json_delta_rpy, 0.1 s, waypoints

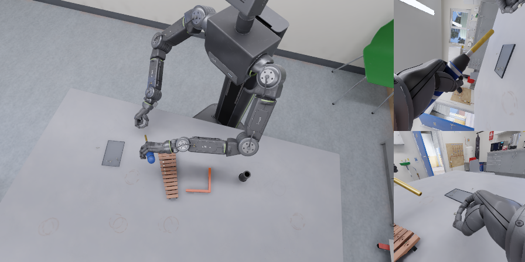R 560 -119 71, 34 67 -66, 92 -38 9, 0, tips 15 34 90, 16 44 91, 5 37 55, -8 35 49, -18 34 45. L 646 54 167, 80 -3 -60, -36 77 -52, 0, tips 14 -47 101, 18 -59 104, 4 -34 103, -10 -49 102, -23 -47 90. Base. Camera 674 404 1137, -29 -28 -92, -76 64 5

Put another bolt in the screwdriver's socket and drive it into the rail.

{"right": {"position": {"x": 0.0, "y": -0.1, "z": -0.1}, "rotation": {"roll": -0.4, "pitch": 0.0, "yaw": 0.5}, "thumb": {"thumb_x": -0.5, "thumb_y": 2.3, "thumb_z": -1.2}, "index": {"index_x": 0.0, "index_y": -3.7, "index_z": -2.0}, "middle": {"middle_x": -0.1, "middle_y": 0.0, "middle_z": 1.2}, "ring": {"ring_x": 0.0, "ring_y": 0.1, "ring_z": -0.3}, "little": {"little_x": 0.1, "little_y": -0.9, "little_z": 0.7}}, "left": {"rotation": {"roll": 0.1, "pitch": 0.2, "yaw": -0.3}, "thumb": {"thumb_x": -0.5, "thumb_y": -12.6, "thumb_z": -6.3}, "index": {"index_x": -0.2, "index_y": 3.3, "index_z": -0.3}, "middle": {"middle_x": 0.7, "middle_y": 4.1, "middle_z": -2.1}, "little": {"little_x": -0.1, "little_y": 0.5, "little_z": -0.2}}}
